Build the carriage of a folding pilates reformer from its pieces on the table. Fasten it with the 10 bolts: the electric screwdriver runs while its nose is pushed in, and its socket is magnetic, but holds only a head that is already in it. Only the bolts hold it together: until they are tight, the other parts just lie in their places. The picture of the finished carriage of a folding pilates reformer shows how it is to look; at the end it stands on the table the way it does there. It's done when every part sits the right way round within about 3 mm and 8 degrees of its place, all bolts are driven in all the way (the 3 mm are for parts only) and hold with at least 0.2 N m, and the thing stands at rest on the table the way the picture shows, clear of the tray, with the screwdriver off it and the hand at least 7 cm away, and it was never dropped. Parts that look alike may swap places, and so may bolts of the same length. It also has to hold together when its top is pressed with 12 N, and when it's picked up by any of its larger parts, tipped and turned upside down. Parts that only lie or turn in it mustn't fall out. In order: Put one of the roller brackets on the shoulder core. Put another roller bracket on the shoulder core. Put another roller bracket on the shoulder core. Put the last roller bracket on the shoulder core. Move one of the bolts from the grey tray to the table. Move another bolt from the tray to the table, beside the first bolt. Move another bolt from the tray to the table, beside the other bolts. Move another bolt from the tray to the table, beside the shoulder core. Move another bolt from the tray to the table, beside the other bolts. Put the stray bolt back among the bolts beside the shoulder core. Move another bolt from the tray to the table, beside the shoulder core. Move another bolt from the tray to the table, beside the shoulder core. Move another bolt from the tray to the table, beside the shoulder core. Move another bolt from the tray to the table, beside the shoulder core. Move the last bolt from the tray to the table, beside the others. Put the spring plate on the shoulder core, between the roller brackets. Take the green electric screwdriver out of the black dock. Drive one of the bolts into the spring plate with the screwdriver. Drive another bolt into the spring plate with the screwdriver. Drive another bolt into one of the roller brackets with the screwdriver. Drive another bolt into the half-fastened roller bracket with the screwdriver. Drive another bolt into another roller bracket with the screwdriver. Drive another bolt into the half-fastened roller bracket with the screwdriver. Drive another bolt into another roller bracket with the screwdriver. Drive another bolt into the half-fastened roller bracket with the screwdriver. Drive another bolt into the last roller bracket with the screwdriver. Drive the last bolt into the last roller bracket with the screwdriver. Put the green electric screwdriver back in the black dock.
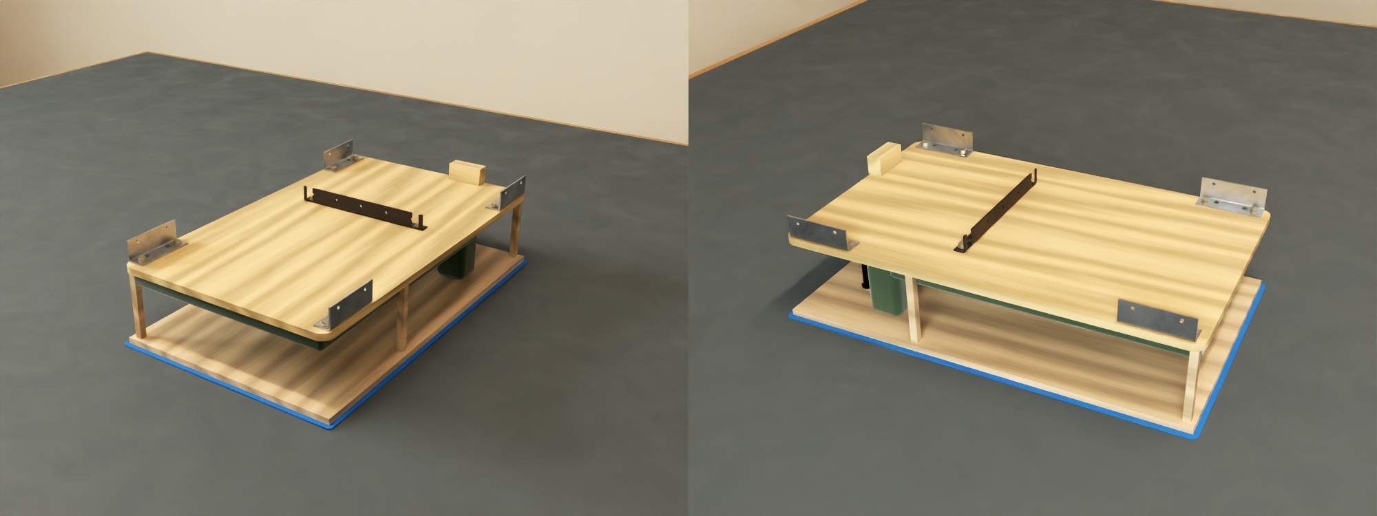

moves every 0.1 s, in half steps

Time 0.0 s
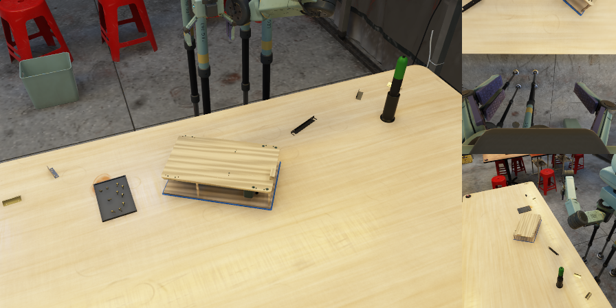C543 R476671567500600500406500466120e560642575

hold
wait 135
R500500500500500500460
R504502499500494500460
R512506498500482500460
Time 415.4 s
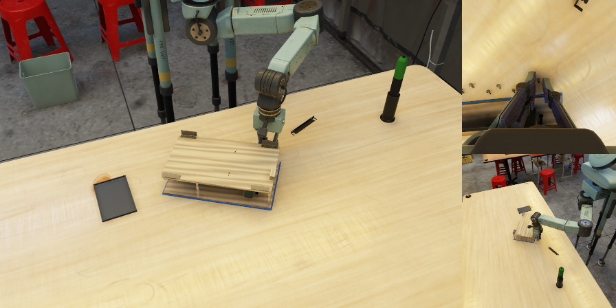C543 R519731507500600500595500468011e555665590

hold
R500502500
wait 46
R500498500
R500490500500502500529
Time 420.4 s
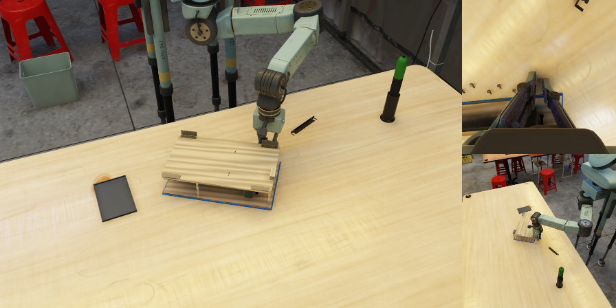C543 R519731507500600500595500467011e555665590

R500472500
R500452500500504500500
R504428499500510500500
R506412499500514500500
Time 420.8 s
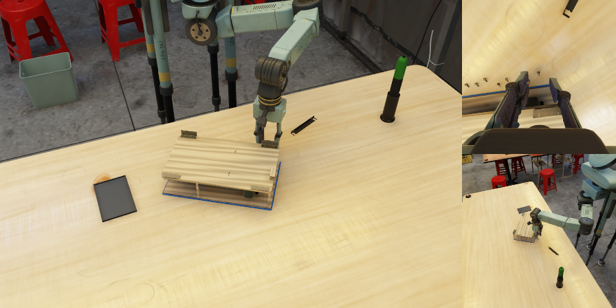C543 R519720507500600500593500462040e554661591

R514410508500518500500
R522420523500520500500
R539450540500520500500
R554484558502522500500e513512565
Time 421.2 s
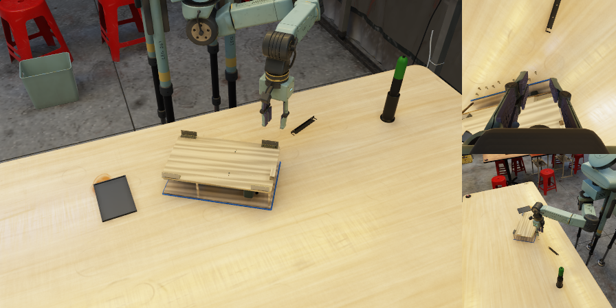C543 R525706513500600499587499450040e554655596

R567520570502522500500
R574540575500522500500
R574550575500522500500
R569552573502522500500
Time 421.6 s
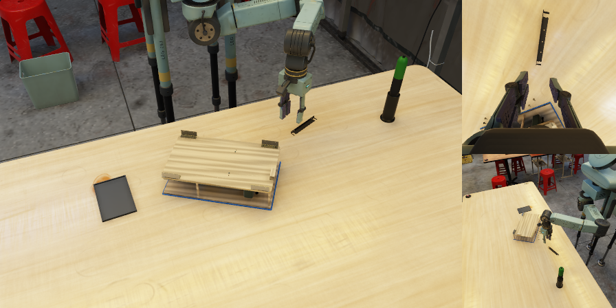C543 R540714528500600499577500437040e557662615

R560550567502520500500
R553548560502518500500
R540536546500512500500
R525526530500508500500
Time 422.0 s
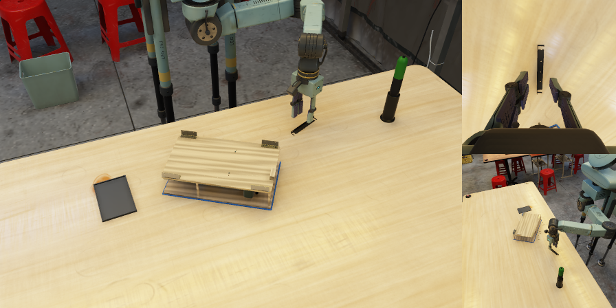C543 R550723539500600499570500428040e556669629

R515514516
R505506507
hold
hold
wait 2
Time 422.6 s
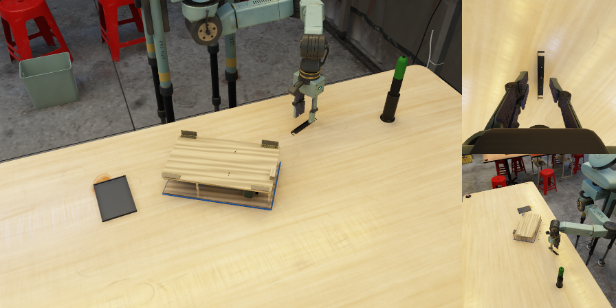C543 R551724541500600500569500428040e556670631

hold
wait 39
R502502498500502500477
R502504498
R503508495
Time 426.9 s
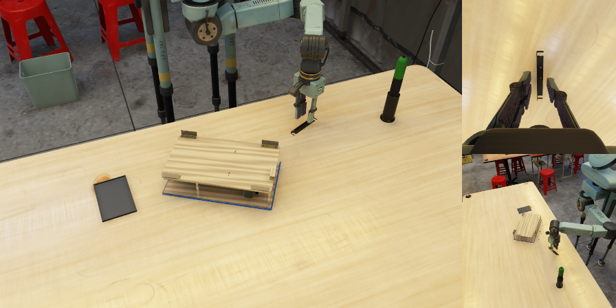C543 R551724540500600500568500427025e556670631

R503512493
R503516491
R502518489
R503516491
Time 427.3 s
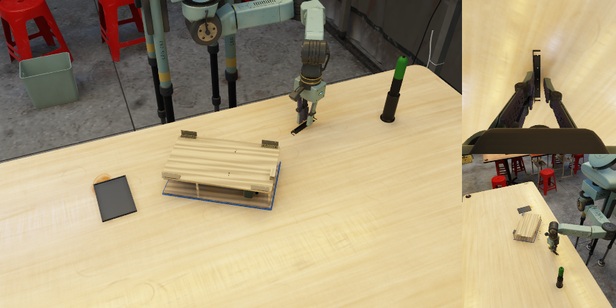C543 R552728538500600500568500427017e556672629

R501512494
R500508498
R500506498
R500506500
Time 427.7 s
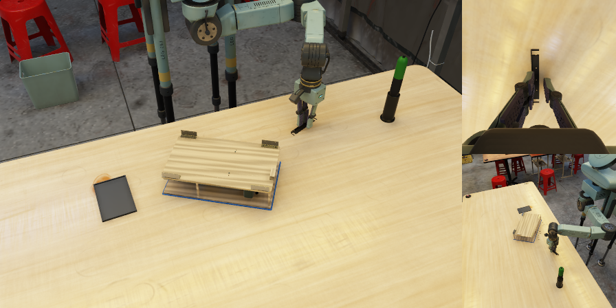C543 R552729538500600500568500427017e556673628

R500506502
R499504504
R499504504
R496502503
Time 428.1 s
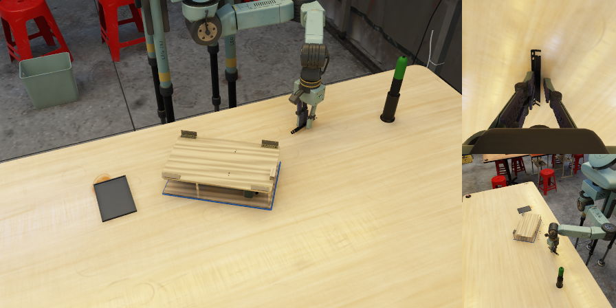C543 R552730539500600500568500427017e556673629

R497502505
R497502505
R497504505
R496504503
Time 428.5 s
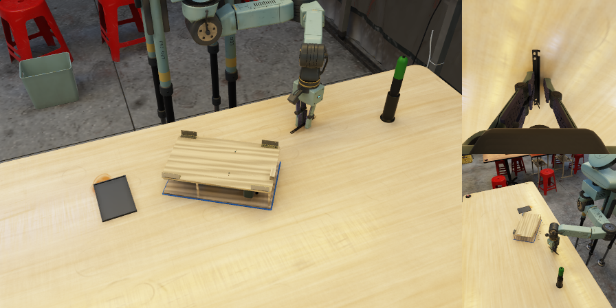C543 R551731539500600500568500427017e556673630

R498504502
R500502502500500500491
hold
R498500500
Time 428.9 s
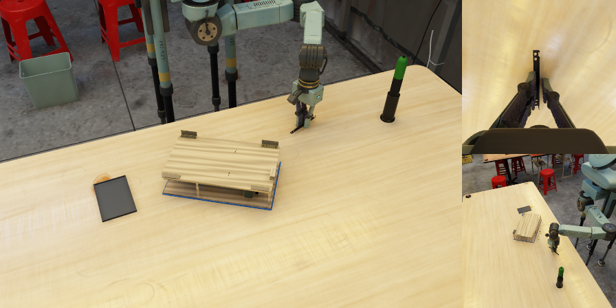C543 R551731540500600500568500427006e556674630

R496498503
R496496503
R499494504
R498496502
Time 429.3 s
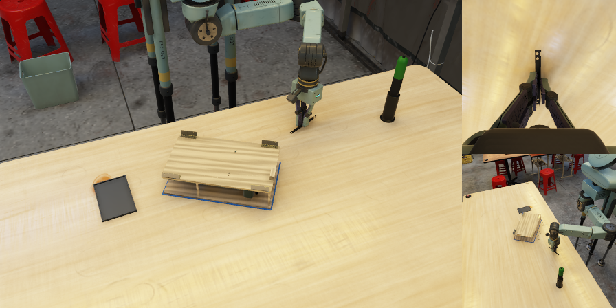C543 R550730540500600500568500427006e556673631

R496498503
hold
hold
hold
R500500500500500500494
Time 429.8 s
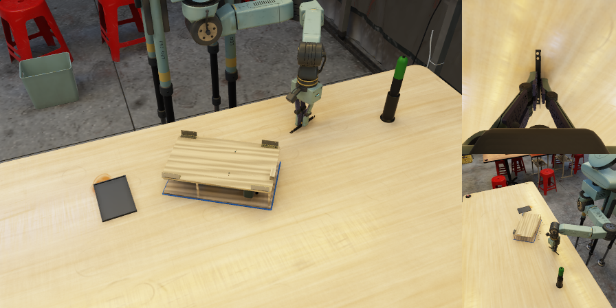C543 R550730541500600500568500427006e556673631

hold
hold
hold
hold
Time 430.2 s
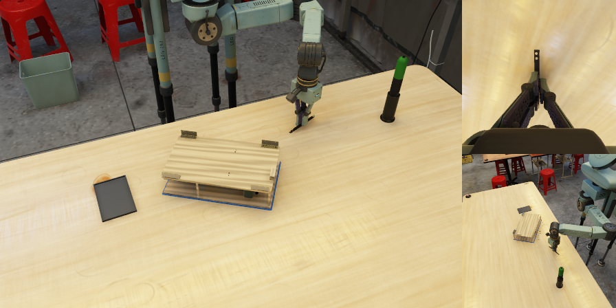C543 R550730541500600500568500427001e556673631

hold
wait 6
R500498500
R500492500
R497482496500504500500
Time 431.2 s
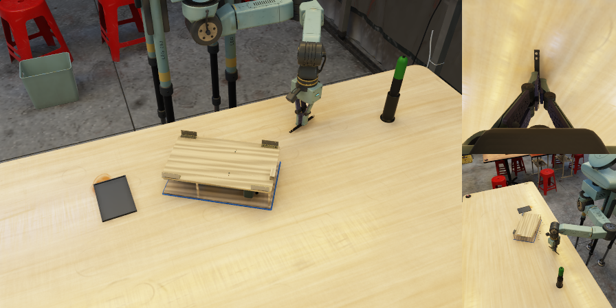C543 R550730541500600500568500427000e556673631

R492470489500514500500
R480460479502530500500
R466454465502546500500
R453452451500562500500
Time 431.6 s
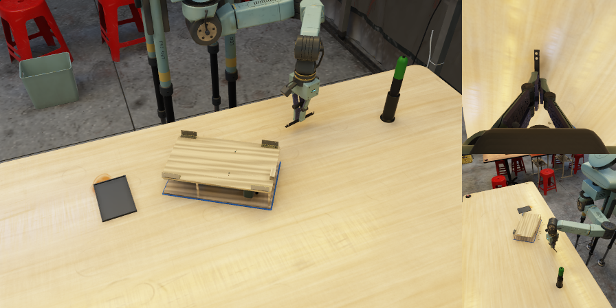C543 R546722536500600500552500415000e557669626

R445454436500576500500
R435454428500586500500
R428456423500590500500
R426456423500588500500e490462406
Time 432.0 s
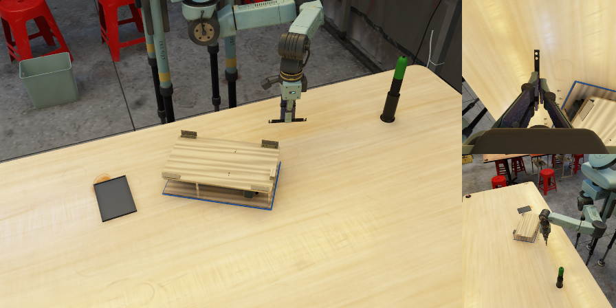C543 R533712522500600500497500400000e557665608

R428460423500588500500e484460407
R428466425498588500500
R426474425498588502500
R424480424498590502500
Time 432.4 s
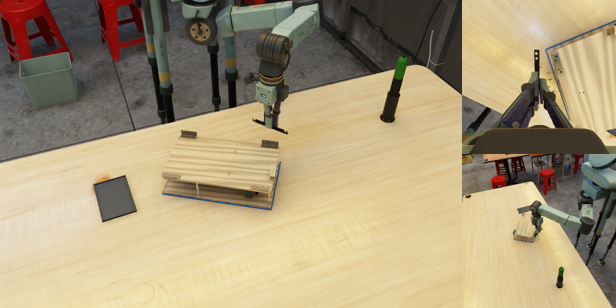C543 R518705507500600500438500422000e553660588

R426490423500590500500e466490406
R426498423500590500500e457476414
R426500423498588500500
R431500429498584500500
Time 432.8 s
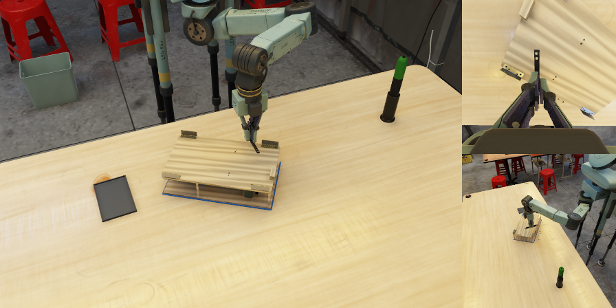C543 R502704491499600501404500474000e545657569

R441502437498574500500
R457504450498558500500
R470504467498540500500
R481502481498524500500
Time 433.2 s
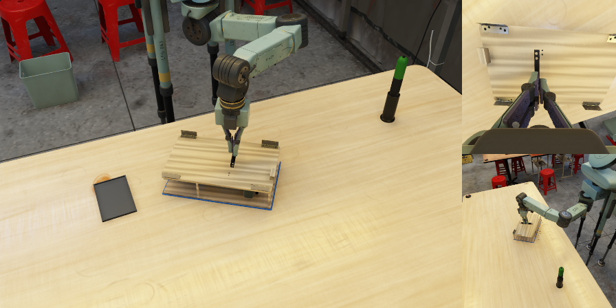C543 R492704480499600501401499517000e537660557

R490500491
hold
hold
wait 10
R500502500
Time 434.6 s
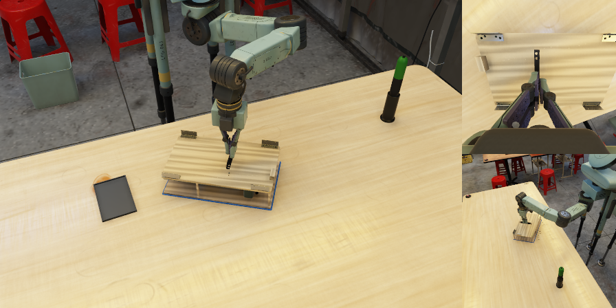C543 R491704479500600500402499521000e536660556

R500504502
R501508504
R501512506
R499518506
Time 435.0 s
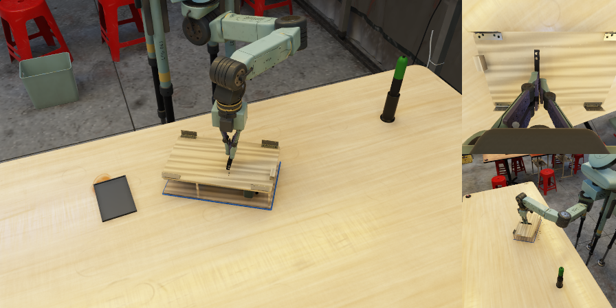C543 R491706480500600500402500521000e537660556

R499520506
R497520505
R498518500
R498518498
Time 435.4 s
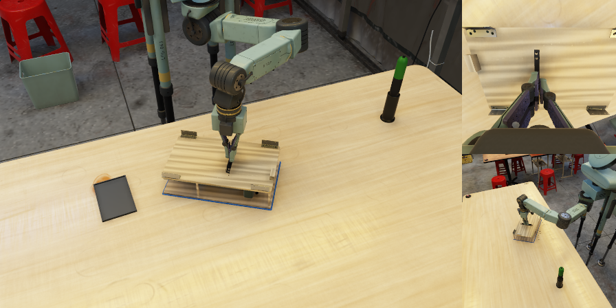C543 R491710481500600500402500521000e538662557

R498516498
R500512500
R500510502
R502508502
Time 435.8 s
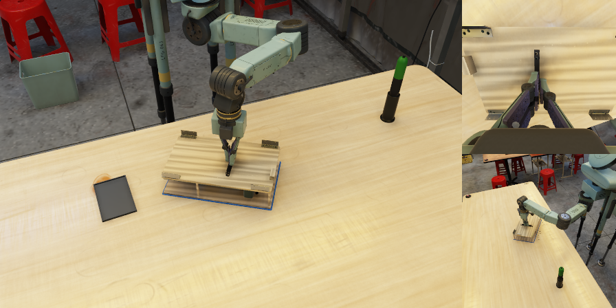C543 R491712480500600500402500521000e538664557

R500508500
R500506500
hold
hold
R500506500
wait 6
R498504500
hold
R498502500
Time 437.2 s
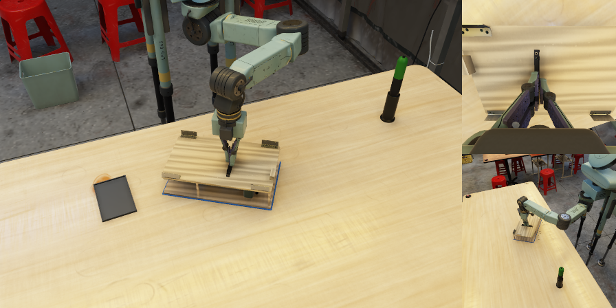C543 R491713481500600500402500521000e538664557

R498502500500500500500
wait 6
R498502500500500500514
R498502500500500500503
R498502500
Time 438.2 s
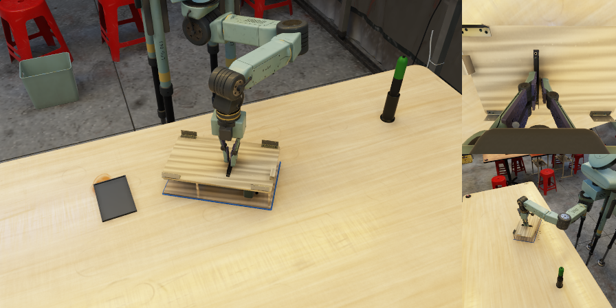C543 R491713481500600500402500521014e538664556

hold
R500500500500500500521
R500496500
R500492498
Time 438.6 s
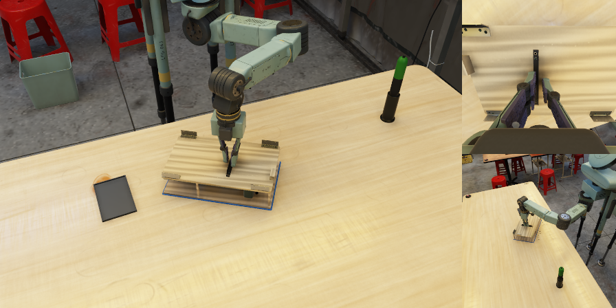C543 R490713481500600500402500521016e538664556

R500480498
R498470500
R498464500
R500464500
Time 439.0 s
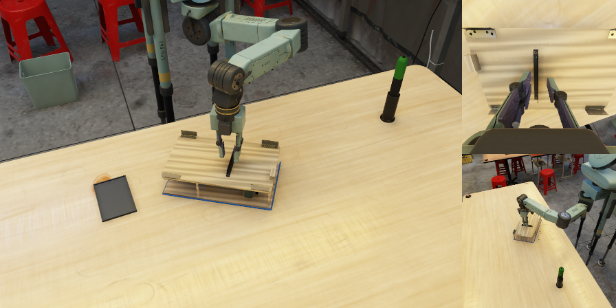C543 R490708481500600500402500521030e537661556

R502470498
R502478500
R500488500
hold
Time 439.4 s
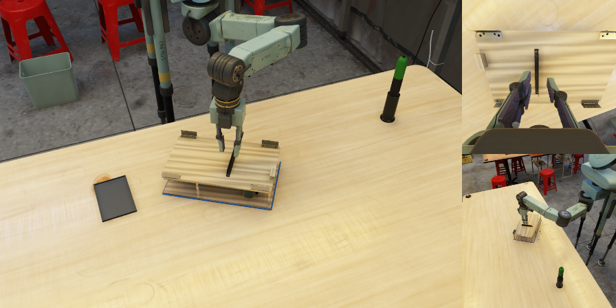C543 R490703481500600500402500521030e537659556

hold
hold
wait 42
R507500503500498500532
R516498511502492498500
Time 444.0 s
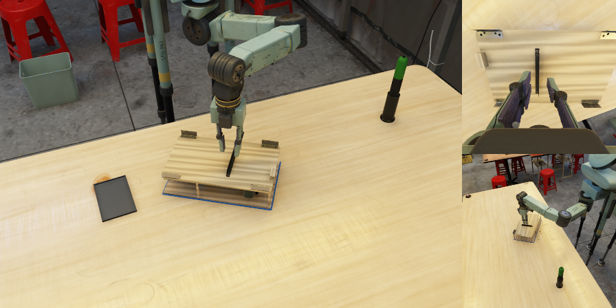C543 R491703481500600500402500520032e537659556

R534496521501480496500
R554494529501468492500
R575492538502458489500
R591488545502450488500
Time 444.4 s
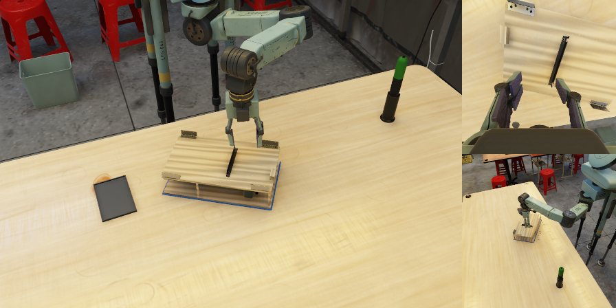C543 R504702488506600502400506495062e541656563

R598488550502444486500
R596490555499442484500
R595490559499442482500
R599486560497442480500
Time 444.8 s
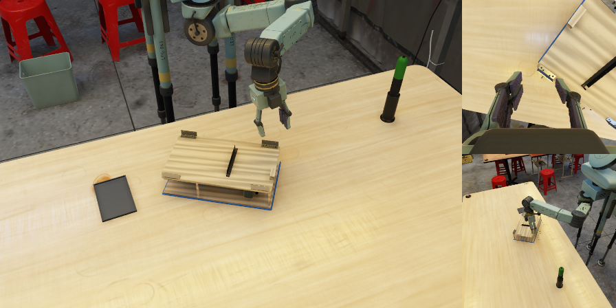C543 R521700497515599505410516460062e547652577

R604484562495440481500
R599484558495442481500
R599484556493444481500
R601484558490444479500
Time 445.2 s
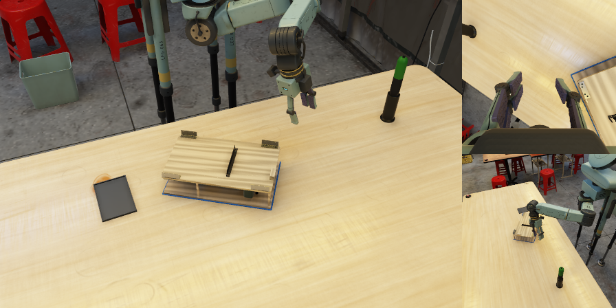C543 R545696511526596509441524423062e550646591

R599486558488444480500
R603490558488444478500
R602492554486444478500
R602492552486446476500
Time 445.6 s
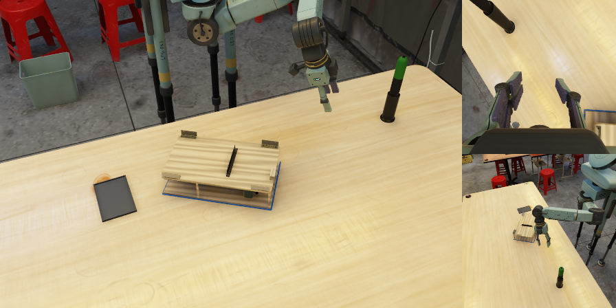C543 R566694523536592513480521404062e550643604

R600490552484448476500
R604488553482446475500
R602486552480450477500
R591486543482456479500
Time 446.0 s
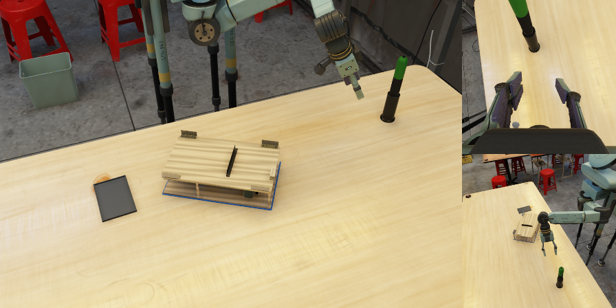C543 R587691533545588516518509402062e550642612

R570488531485466482500
R548490522489476486500
R527494514494486491500
R512496508497494496500
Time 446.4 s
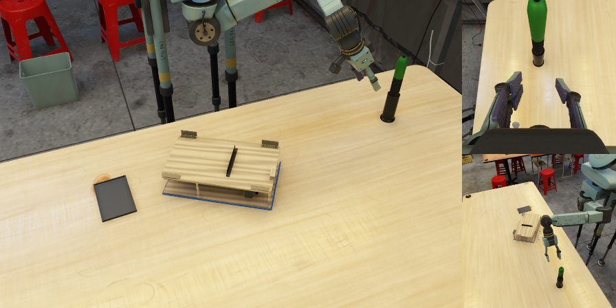C543 R596690538550585518534500406062e550641615

hold
hold
hold
hold
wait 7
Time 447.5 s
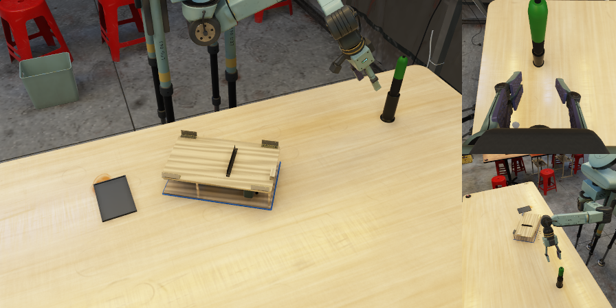C543 R596690538550585518534500406062e550641616

R504504501
R511506504
R522510510
R535514514
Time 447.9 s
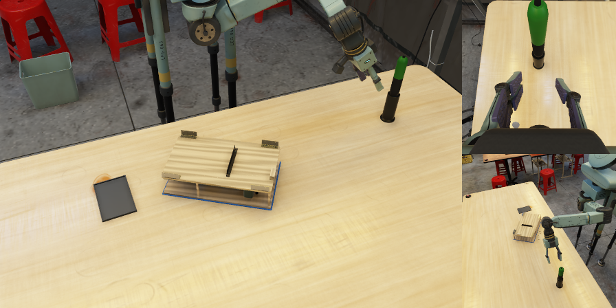C543 R599691539550585518534500406062e550642616

R548522518
R559526523
R561526524
R559522523
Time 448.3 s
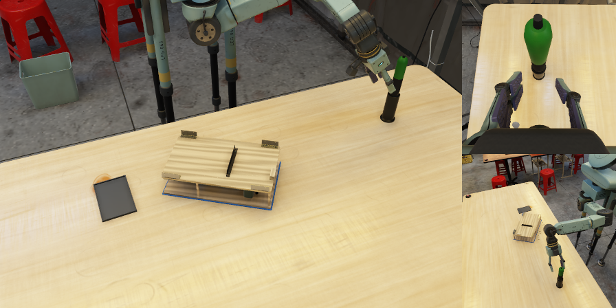C543 R611696543549585518534500406062e551646618

R552512518
R545508515
R533504513
R526504510
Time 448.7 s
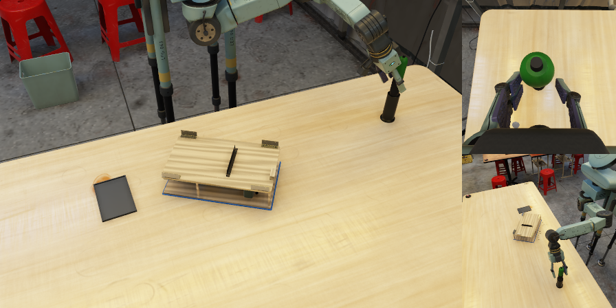C543 R619698546549585518534500406062e552648618

R517502507
R511502506
R507500505
hold
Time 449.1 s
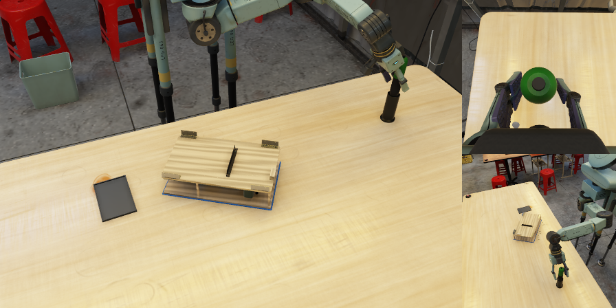C543 R621698548550585518534500406062e552649618

hold
R500500498500500500460
R500500500500500500460
R500500500500500500460
